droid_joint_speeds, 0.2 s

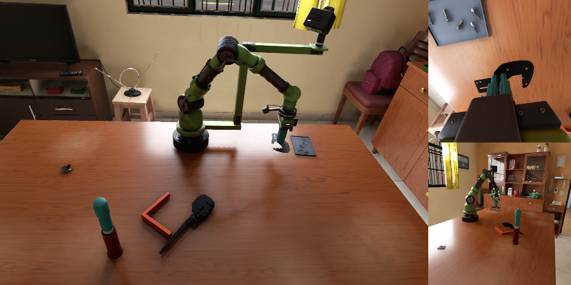R joints -45 28 39 106 -39 62 -7, 96 395 97, 0 0 -100, 100 -9 0, 7. Camera 1037 26 797, -79 7 -61, 4 100 5

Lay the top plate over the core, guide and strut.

[0.20, -0.05, -0.35, 0.06, 0.23, -0.16, 0.82, 1.00]
